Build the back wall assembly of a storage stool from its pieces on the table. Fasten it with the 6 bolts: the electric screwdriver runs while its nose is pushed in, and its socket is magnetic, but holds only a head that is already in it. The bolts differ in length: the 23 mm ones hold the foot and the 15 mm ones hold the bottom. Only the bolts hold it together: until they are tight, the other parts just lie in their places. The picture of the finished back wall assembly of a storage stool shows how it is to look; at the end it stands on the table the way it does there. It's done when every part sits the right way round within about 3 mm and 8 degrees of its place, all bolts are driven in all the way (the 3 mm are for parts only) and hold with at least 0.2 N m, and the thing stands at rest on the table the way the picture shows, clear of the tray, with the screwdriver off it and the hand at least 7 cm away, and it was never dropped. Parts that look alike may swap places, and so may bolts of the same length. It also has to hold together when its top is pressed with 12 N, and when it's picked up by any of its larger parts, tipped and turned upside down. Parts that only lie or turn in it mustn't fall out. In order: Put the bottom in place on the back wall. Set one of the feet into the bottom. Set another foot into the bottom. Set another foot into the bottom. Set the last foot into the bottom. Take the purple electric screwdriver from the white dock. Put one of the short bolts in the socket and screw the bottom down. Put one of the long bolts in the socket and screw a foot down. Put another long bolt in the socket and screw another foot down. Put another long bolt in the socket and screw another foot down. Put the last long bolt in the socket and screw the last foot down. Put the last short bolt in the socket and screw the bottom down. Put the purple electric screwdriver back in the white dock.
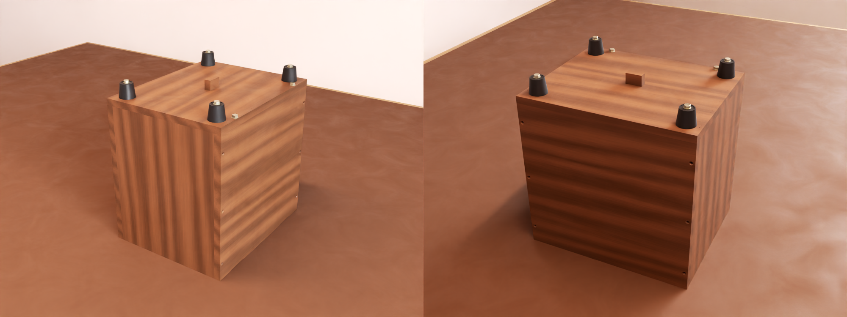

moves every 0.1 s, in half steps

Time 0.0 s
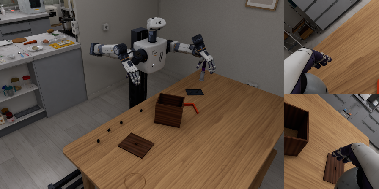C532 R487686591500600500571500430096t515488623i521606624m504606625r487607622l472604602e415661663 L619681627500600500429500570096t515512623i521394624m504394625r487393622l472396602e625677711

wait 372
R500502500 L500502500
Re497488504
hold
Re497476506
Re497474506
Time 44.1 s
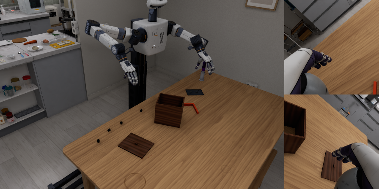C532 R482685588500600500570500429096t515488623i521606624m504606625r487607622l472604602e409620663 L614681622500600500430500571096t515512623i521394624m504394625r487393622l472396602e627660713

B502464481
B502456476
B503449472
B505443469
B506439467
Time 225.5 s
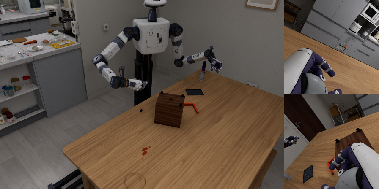C532 R507700609553533578583498444019t515523624i515571625m506544574r490541566l479539560e421683657 L653701667455534418412500548016t515474624i515432625m506456574r490460566l479461559e598725767

R437448508500512475500
R423438509499514469500e456506554
R414432509500516466500e468526564
R413432510501516463500e481542567
R414432509499516464500e496550561
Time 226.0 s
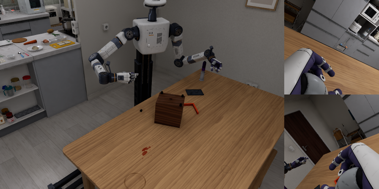C532 R488683611570516569571477434019t515523624i515571625m506544574r490541566l479539560e411686670 L653701667455534418412500548016t515474624i515432625m506456574r490460566l479461559e598725767

R420436506499516467500e513560550
R430446505492512475500e523552531
R445462504486506487500e524536512
R465480498476500501500e522518491
R484498495469496514500
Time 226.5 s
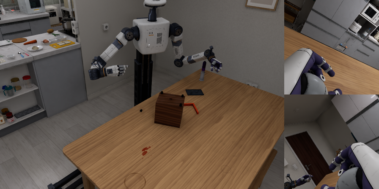C532 R473671612578511562560459431019t515523624i515571625m506544574r490541566l479539560e415696677 L653701667455534418412500548016t515474624i515432625m506456574r490460566l479461559e598725767

R500510491461494525500
R511518487456492532500
R516522487452492534500
R518526486450492533500
R519528488449494531500e491470482
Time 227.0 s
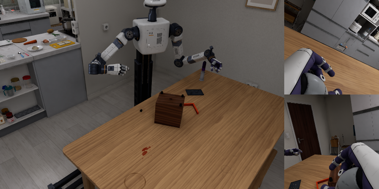C532 R474677609566552554575454453019t515523624i515571625m506544574r490541566l479539560e415690668 L653701667455535418412500548016t515474624i515432625m506456574r490460566l479461559e598725767

R518528491448494530500
R515528494447492528500
R516528496447492528500
R518530495448492525500
R518532495446492522500
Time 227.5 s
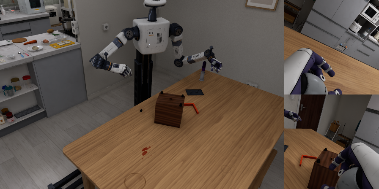C532 R478686606547584526588458478019t515523624i515571625m506544574r490541566l479539560e413687667 L653701667455535418412500548016t515474624i515432625m506456574r490460566l479461559e598725767

R515532494445490520500
R514532493444490518500
R514534493443490516500
R514536493442488514500e494518528
R512534494443488512500
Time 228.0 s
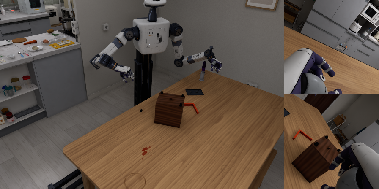C532 R481694602532593485595468505019t515523624i515571625m506544574r490541566l479539560e413690672 L653701667455534418412500548016t515474624i515432625m506456574r490460566l479461559e598725767

R512536494443486512500
R512536494444486509500
R513538495443484507500
R512540496445484506500
R512542496446484505500
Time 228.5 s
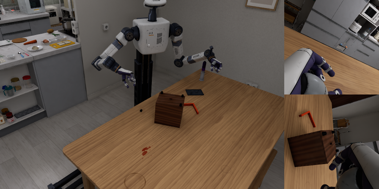C532 R484702600530581450595482527019t515523624i515571625m506544574r490541566l479539560e414698682 L653701667455534418412500548016t515474624i515432625m506456574r490460566l479461559e598725767

R515544499457490504500
R520548503471498506500
R529556512491510505500
R534562518509520504500
R538566525524530503500
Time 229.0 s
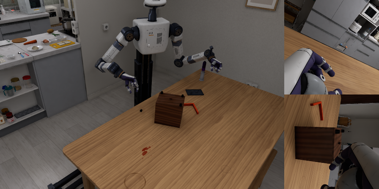C532 R489714600527568432595494532019t515523624i515571625m506544574r490541566l479539560e419707691 L653701667455535418412500548016t515474624i515432625m506456574r490460566l479461559e598725767

R537570528536538504500
R538572530540542504500e539534506
R540572529543542505500
R542572528543540505500
R538572530542540503500e562536506
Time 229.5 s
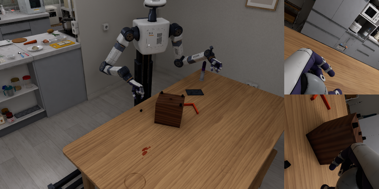C532 R497732608505587451600493497019t515523624i515571625m506544574r490541566l479539560e428714693 L653701667455534418412500548016t515474624i515432625m506456574r490460566l479461559e598725767

R532574526536536504500
R526572520529530503500
R518564513522520502500
R513554507513512500500
R505538502504506500500
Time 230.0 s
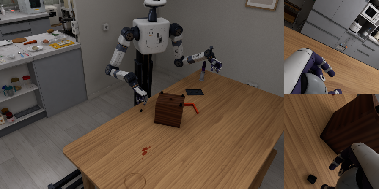C532 R504751613493597477596500471019t515523624i515571625m506544574r490541566l479539560e439720695 L653701667455535418412500548016t515474624i515432625m506456574r490460566l479461559e598725767

R503524501
R498512501
R500504500500500500500
hold
hold
